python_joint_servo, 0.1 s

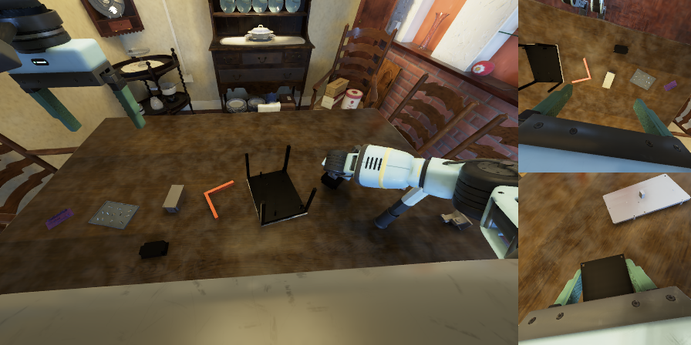R joints 91 40 -104 81 -144 71 110, 607 -380 64, 44 -49 -75, -75 -66 -1, 72. L joints -11 142 41 102 132 -80 40, 447 264 438, 0 0 -100, 0 100 0, 110. Torso joints 470. Base. Camera 149 -5 624, 64 -4 -77, -6 -100 0
right.servo_j([1.592, 0.704, -1.818, 1.405, -2.513, 1.245, 1.928])
right.gripper.move(0.072)
left.servo_j([-0.200, 2.480, 0.712, 1.776, 2.311, -1.403, 0.694])
left.gripper.move(0.110)
torso.move(0.470)
base.move(0.000, 0.000, 0.000)

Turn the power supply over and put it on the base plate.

right.servo_j([1.617, 0.739, -1.771, 1.478, -2.438, 1.263, 1.924])
right.gripper.move(0.062)
left.servo_j([-0.200, 2.478, 0.712, 1.778, 2.310, -1.402, 0.694])
